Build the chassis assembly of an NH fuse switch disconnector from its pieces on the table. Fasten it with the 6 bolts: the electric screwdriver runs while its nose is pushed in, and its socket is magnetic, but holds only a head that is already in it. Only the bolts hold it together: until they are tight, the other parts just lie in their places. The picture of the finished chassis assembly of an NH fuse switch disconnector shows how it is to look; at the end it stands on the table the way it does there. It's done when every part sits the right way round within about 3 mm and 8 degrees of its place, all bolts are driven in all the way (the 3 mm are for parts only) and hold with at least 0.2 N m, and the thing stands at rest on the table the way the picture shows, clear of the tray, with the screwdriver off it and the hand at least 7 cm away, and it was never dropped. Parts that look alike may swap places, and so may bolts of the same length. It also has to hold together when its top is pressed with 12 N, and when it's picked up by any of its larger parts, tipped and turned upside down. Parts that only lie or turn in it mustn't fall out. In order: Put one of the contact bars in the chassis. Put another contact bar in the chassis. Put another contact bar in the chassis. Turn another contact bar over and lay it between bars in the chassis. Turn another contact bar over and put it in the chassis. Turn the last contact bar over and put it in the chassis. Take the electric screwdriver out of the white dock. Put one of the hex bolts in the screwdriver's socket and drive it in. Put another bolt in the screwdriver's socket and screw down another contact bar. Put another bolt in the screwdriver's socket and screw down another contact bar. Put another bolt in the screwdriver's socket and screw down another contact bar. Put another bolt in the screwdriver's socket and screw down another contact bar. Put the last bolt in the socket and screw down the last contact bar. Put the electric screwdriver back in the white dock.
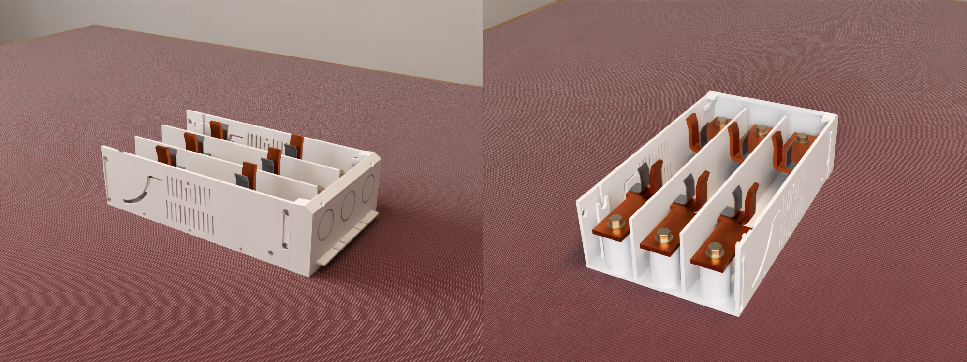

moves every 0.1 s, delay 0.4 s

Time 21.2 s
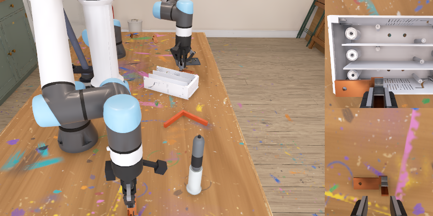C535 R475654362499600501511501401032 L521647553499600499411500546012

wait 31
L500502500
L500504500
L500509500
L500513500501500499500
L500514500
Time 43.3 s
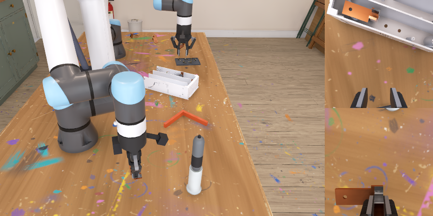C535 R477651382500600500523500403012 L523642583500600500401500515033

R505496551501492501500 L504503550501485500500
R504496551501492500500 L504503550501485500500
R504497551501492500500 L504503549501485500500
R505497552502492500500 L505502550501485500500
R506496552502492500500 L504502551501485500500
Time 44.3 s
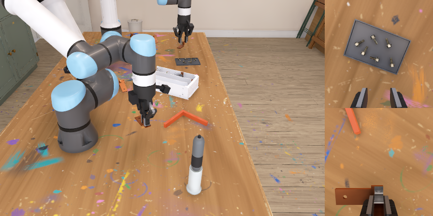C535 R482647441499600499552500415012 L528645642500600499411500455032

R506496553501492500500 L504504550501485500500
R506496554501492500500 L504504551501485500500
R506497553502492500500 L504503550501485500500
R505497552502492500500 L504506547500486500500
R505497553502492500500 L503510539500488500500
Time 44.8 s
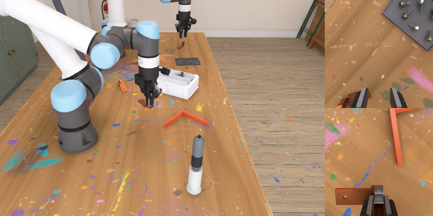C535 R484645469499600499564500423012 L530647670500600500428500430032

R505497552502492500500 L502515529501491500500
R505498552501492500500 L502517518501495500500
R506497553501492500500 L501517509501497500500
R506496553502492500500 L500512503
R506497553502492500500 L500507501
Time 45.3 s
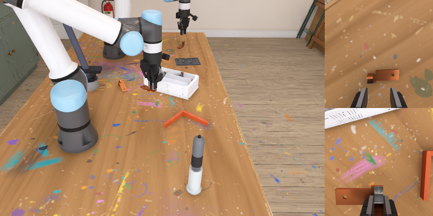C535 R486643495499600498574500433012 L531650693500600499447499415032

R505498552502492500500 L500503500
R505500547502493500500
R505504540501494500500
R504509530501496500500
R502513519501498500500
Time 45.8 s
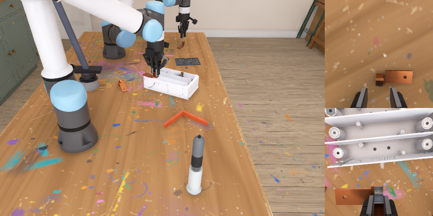C535 R489641526499600498584500446012 L532657698500600500452500412032

R501514509501499500500
R501511503501499500500 L501500500
R501506501
hold
hold
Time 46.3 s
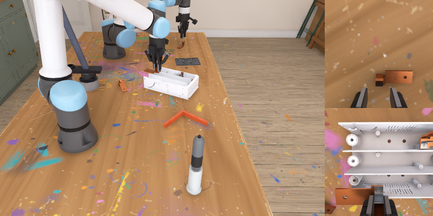C535 R490645543499600499589500453012 L532657698500600500452500413032

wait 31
R500503500
R500506500
R499511500501500499500
R499514500
R500514500
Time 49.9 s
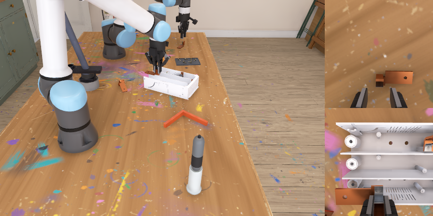C535 R490648543499600499589500454012 L532657698500600500451500413032

R500512500
R500508500
R500505500
hold
hold
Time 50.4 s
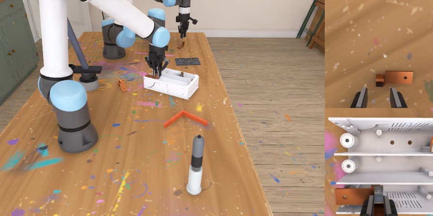C535 R490654543500600500589500454012 L532657698500600500451500413032

R500500500
hold
hold
hold
hold
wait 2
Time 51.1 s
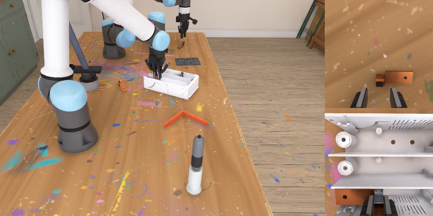C535 R490656543500600500589500454012 L532657698500600500452500413032

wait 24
R500501500
R500502500
R500502500
R500501500
R500501500
R500502500
hold
R500501500
hold
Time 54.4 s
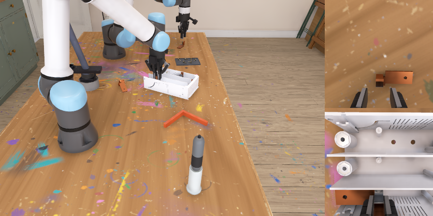C535 R490657543500600500589500454012 L532657698500600500451500413032

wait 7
R500501500500501500520
hold
R500501500500500500500
hold
hold
hold
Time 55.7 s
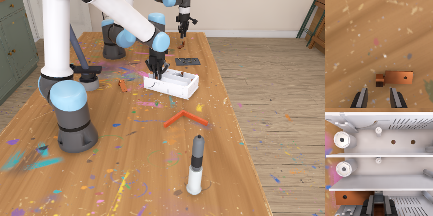C535 R490658543500600500588500453012 L532657698500600500451500413032

R500497500
R500493500
R500485500
R499476501
R500475501
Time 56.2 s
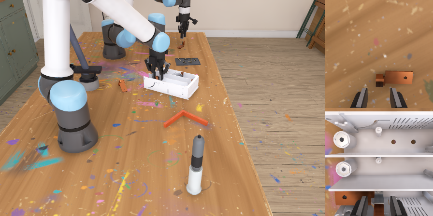C535 R490658543500600500589500454033 L532657698500600500451500413032

R500482500
R500490500
R500496500
hold
hold
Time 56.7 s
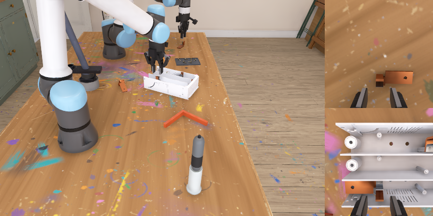C535 R490648543501600501589500454033 L532657698500600500452500413032

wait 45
L500502499
L500506499500501500500
L501513499
L501519498500501501500
L501520498
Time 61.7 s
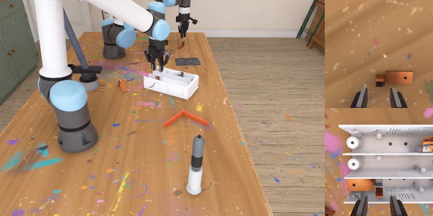C535 R490646543500600500589500454033 L532657698500600500452500413032

L500516499
L500510500
L500505500
L500503500
hold
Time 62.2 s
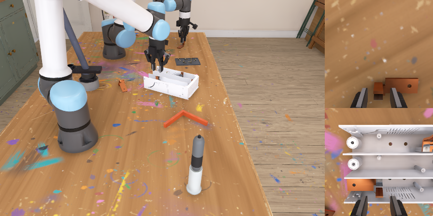C535 R490646543500600500589500454033 L532665697499600500450500413032

hold
L500499500500500499468
hold
L500500500500500500500
hold
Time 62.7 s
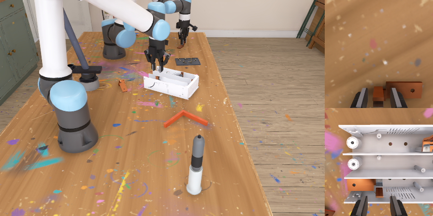C535 R490646543500600500589500454033 L532668697499600500450500413033

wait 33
R500499500 L500499500
R499496500500499500500 L500496500
R496492500499497500500 L501489500
R487490502497493499500 L500479498500501500500
R477491504494488497510 L499471494500502500500
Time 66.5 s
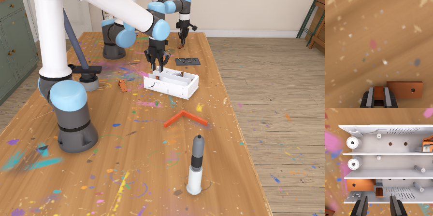C535 R490646543500600500589500454033 L532668697500600500450500413012

R465496506490481497500 L496470485500505500500
R457501507487475497500 L493475475500508501500
R452506508486473498500 L491483464500512501500
R448509508485472499500 L490490456499515500500
R448510508484472501500 L489494452499516500500
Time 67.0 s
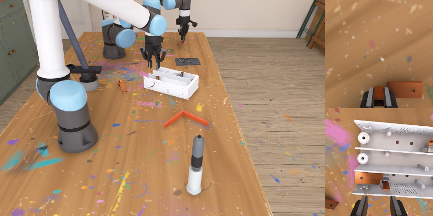C535 R484642544503600496593496464033 L532659696500600501449501414012

R451510507483473502500 L488495451500516500500
R458513504485477502500 L487495451500516500500
R467516501488482503500 L488495451499516500500
R480519497492488503500 L488495451499516501500
R491518495496494502500 L488496450499516501500
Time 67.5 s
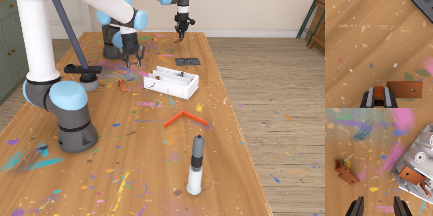C535 R458645548514595473598490516043 L528651675500600501430501428012

R498514495498498501500 L487495449499517500500
R501508497 L487495450499516500500
L487495450499516500500
L487495450499516501500
R500500500 L488495450499517500500
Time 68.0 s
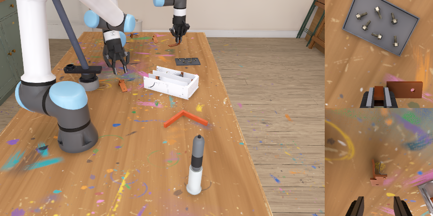C535 R443653548521589460589499545043 L522648651500600501413501450012

L488495450499516500500
L488494450499516500500
L488494451499516501500
L487495450499517501500
L488495450499517500500
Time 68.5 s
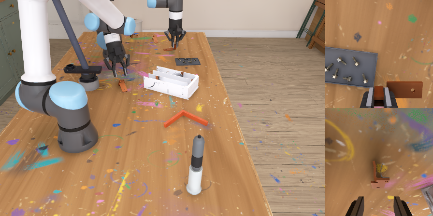C535 R443656547521589460589500546043 L514646620500600502402501483012

L488495450499516500500
L488495450499516501500
L488496451499516501500
L489499454499515500500
L491503461499512500500
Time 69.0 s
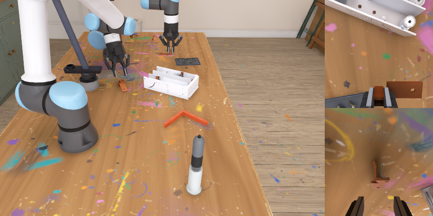C535 R443656547521589460589500546043 L507643593501600502401501514012

L493508471500509500500
L497512483499506500500
L499513491
L501510497
L500506500
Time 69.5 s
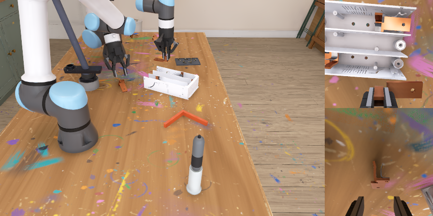C535 R443656547521589460589500546043 L501642567501600502409500541012

L500503501500500500500
hold
hold
hold
hold
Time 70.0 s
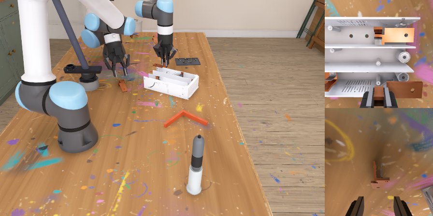C535 R443656547521589460589500546043 L500647563501600501411500546012

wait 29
L501502500
L501506500499500501500
L500511500498500501500
L500514500
L500515500
L500513500
L500508500
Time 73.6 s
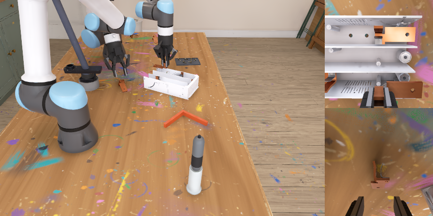C535 R443656547521589460589500546043 L500649563500600501411500546012

L500504500
L500502500
L500501500
hold
hold
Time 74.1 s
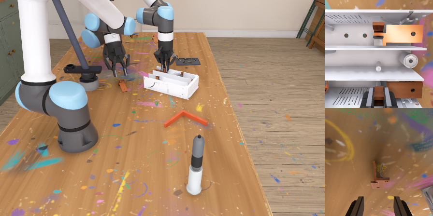C535 R443656547521589460589500546043 L500655563500600499411500546012

L500500500
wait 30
L500500500
L500501500
L500502500
L500502500
hold
L501501500
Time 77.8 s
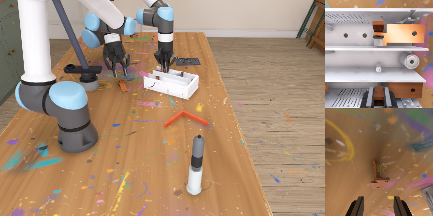C535 R443656547521589460589500546043 L500656563500600499411500546012

L501502500
hold
hold
hold
hold
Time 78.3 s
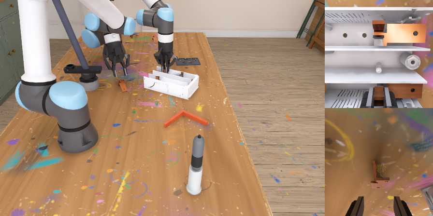C535 R443656547521589460589500546043 L500657563500600499411500546012

hold
hold
hold
hold
hold
hold
L500501500
L500502500
L500503500
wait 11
L500503500499500500520
hold
hold
hold
L500498500
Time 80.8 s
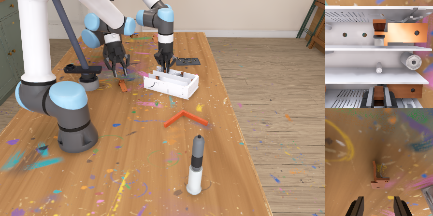C535 R443656547521589460589500546043 L500658563500600500411500546012

L500494500
L500487500
L499478500
L499474500
L500478499
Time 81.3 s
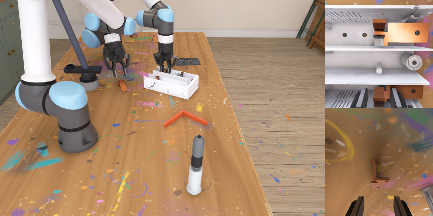C535 R443656547521589460589500546043 L500658563500600499411501546033

L501487500501500501500
L500495500
L500499500
hold
hold
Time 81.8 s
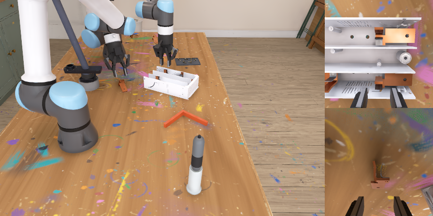C535 R443656547521589460589500546043 L500648562501600499411501546033

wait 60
R500501499
R501505498
R502509496501501500500
R503517492
R503523490
R504523490
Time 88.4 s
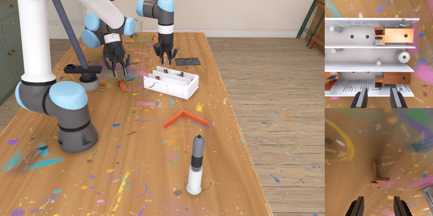C535 R443656547521589460589500546043 L500646563500600499411500546033

R504517492
R502511495
R501505498
R500502499
hold
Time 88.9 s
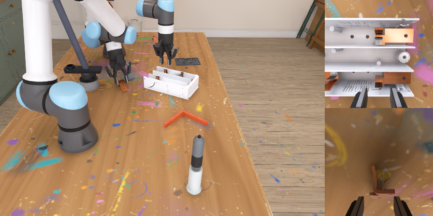C535 R445665543520589460589500545043 L500646563500600499411500546033

R500500500
R500500500500500500460
R500500500500500500460
R500500500500500500471
hold
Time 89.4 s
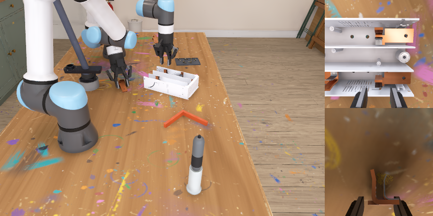C535 R445669542520589460589500545043 L500646563500600499411500546033

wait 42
R500500500
R500496500 L500497499499501500500
R501491500 L501492496498502500500
R502482500502501500500 L504486490494504501500
R504474498503501501500 L507481483490508503500
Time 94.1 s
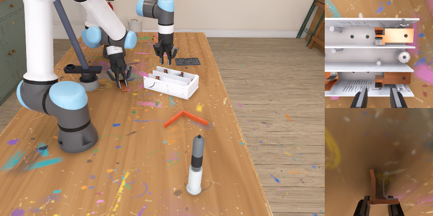C535 R445668542520589460589500545026 L500646563500600499411500546033

R509473495507502501500 L511479475484512503500
R515476492512504501500 L514479468479516503500
R522482487519507502500 L516479463476518502500
R528488484523508503500 L517479462474518501500
R530492483524508504500 L517479462473518499500
